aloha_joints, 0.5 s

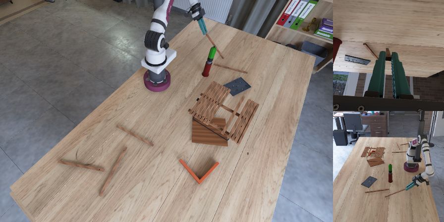R joints -100 48 82 -65 80 103, 73 459 126, 64 -4 -77, 5 100 -1, 11. Camera 410 -489 725, -28 41 -87, 82 57 0
[-1.746, 0.836, 1.428, -1.137, 1.402, 1.793, 0.13]

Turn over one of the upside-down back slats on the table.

[-1.445, 0.810, 1.504, -0.206, 0.969, 1.208, 0.10]
